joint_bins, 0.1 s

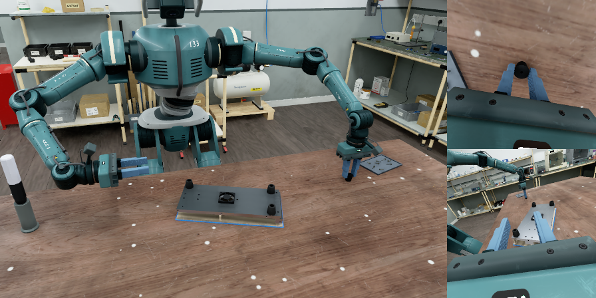R joints 54 59 -80 84 -6 64 -115, 449 -165 170, 0 100 0, 100 0 0, 44. L joints 85 66 -116 64 -78 62 -5, 459 545 28, 0 0 -100, -1 -100 0, 26. Torso joints 379. Base. Camera 1296 -184 656, -85 26 -47, 29 96 1

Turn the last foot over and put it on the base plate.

128 128 128 128 128 127 129 102 129 129 128 129 127 129 128 0 128 128 128 128
